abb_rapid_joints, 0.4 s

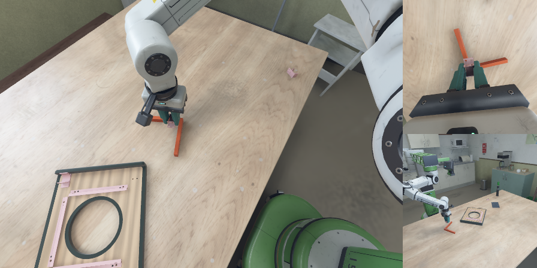R joints 58 98 -116 115 -94 63 -58, 695 -40 92, 0 0 -100, 92 39 0, 21. Torso joints 393. Base. Head -57 63. Camera 476 142 534, 24 -38 -89, -84 -54 0
MoveAbsJ [58.0,97.8,-116.4,114.6,-93.9,62.8,-57.7], vmax, fine, tool0;
g_MoveTo 21.2;
Set_torso [393.3];
Set_base [0.0,0.0,0.0];
Set_head [-57.3,63.3];

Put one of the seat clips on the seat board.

MoveAbsJ [41.6,95.4,-114.1,112.2,-94.3,65.5,-52.5], vmax, fine, tool0;
g_MoveTo 16.1;
